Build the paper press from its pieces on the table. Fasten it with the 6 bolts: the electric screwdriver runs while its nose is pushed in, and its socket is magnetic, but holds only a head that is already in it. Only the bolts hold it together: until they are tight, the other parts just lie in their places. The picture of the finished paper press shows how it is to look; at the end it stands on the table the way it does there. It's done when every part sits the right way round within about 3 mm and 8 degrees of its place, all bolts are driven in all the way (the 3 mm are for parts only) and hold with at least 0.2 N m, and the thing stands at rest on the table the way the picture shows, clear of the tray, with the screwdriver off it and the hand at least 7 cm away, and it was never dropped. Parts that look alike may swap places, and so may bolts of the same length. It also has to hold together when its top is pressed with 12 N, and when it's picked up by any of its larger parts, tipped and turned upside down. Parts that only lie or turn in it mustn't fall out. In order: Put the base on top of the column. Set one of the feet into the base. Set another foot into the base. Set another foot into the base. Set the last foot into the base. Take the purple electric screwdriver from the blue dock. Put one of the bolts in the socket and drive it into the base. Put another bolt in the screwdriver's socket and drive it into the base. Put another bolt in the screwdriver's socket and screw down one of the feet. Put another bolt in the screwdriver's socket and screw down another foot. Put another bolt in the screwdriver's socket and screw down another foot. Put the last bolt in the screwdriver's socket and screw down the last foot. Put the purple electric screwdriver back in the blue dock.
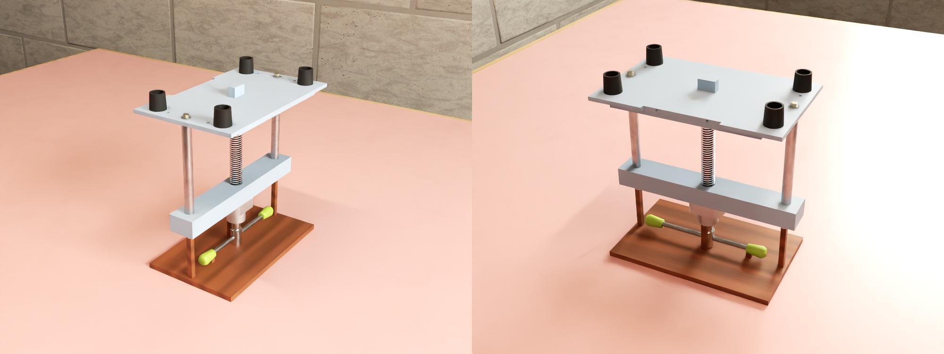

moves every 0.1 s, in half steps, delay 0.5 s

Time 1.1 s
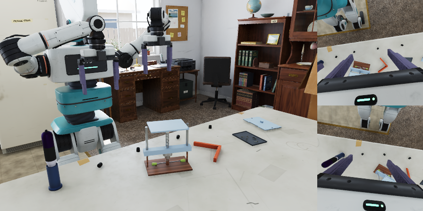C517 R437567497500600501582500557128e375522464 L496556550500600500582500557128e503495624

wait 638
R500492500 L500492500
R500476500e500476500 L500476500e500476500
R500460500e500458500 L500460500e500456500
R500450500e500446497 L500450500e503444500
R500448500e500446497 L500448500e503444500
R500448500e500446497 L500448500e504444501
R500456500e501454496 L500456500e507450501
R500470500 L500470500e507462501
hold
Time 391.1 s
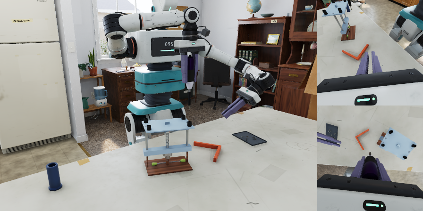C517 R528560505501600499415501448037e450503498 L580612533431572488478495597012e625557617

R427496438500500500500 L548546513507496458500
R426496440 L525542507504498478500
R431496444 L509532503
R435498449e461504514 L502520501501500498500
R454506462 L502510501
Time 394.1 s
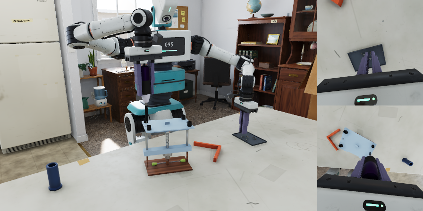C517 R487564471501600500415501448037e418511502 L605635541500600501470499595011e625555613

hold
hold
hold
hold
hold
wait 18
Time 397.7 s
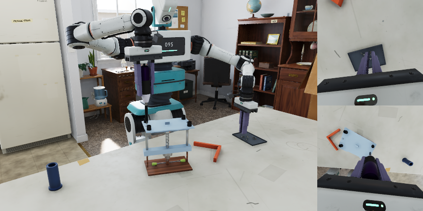C517 R487564471501600500415501448037e418511502 L605635541500600501470499595011e625555613

hold
hold
hold
hold
hold
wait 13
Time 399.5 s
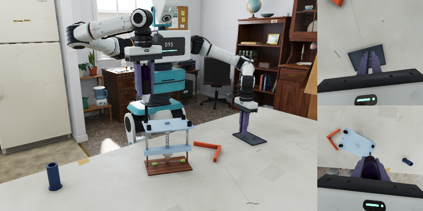C517 R487564471501600500415501448037e418511502 L605635541500600501470499595011e625555613

hold
hold
hold
hold
hold
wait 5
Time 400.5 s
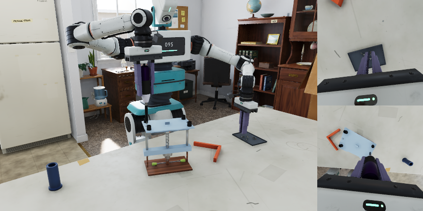C517 R487564471501600500415501448037e418511502 L605635541500600501470499595011e625555613

hold
hold
hold
hold
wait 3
R499498502
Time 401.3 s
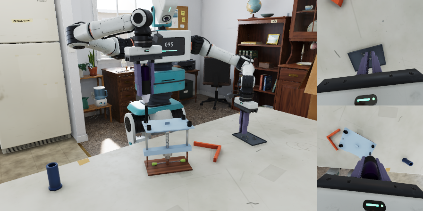C517 R487564471501600500415501448037e418511502 L605635541500600501470499595011e625555613

R497502503
R494504504
R497504503
hold
R500500500
R500500500
R500500500
R500500500
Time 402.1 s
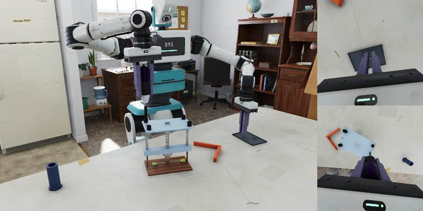C517 R486565472501600500415501448037e417511502 L605635541500600501470499595011e625555613

hold
R499500502
hold
hold
hold
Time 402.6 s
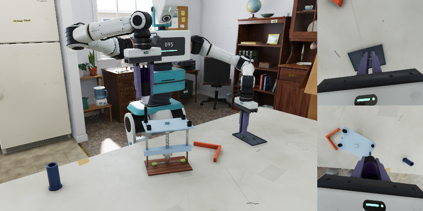C517 R486566472501600500415501448037e417511502 L605635541500600501470499595011e625555613

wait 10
R502500501
R502506501
R500508500
R500506500
R500504500
R500506500
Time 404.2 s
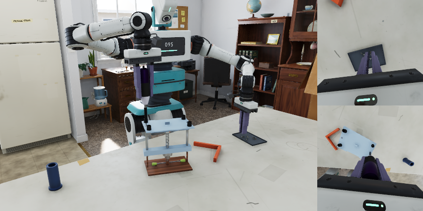C517 R486566472501600500415501448037e417512502 L605635541500600501470499595011e625555613

R500508500
R500510500
R500510500
hold
R500510500
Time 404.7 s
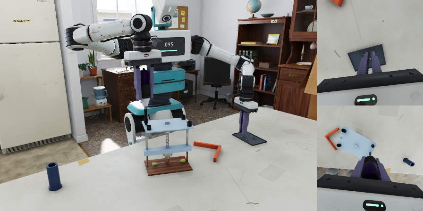C517 R486568472501600500415501448037e417512502 L605635541500600500470499595011e625555613

hold
R500510500
hold
R500510500
R500512500
